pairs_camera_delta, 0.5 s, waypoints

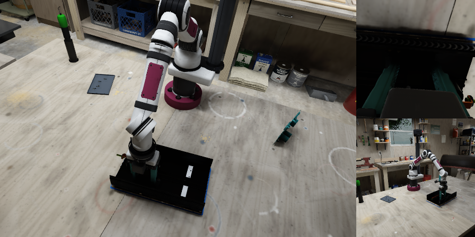R -105 186 687, -8 69 72, -96 -24 12, 48. Camera 1432, 8 -69 -72

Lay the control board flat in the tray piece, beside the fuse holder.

position x=+1 y=-11 z=-11 rotation rx=-0.1 ry=+0.0 rz=+0.0
